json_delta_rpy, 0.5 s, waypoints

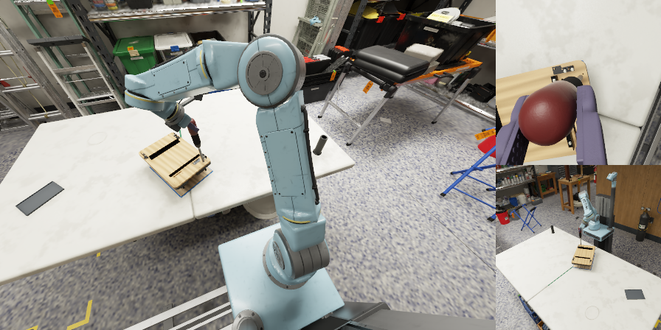R 516 179 304, 23 -44 -87, -88 -47 0, 34. Base. Camera 11 159 683, 59 -21 -78, -34 -94 0

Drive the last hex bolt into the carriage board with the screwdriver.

{"arm": {"position": {"x": 1.5, "y": 1.5, "z": 1.0}, "rotation": {"roll": 0.3, "pitch": -0.6, "yaw": 0.0}, "grip": 0.36}, "base": {"forward": -0.1, "left": 0.2, "turn_left": 0.0}}
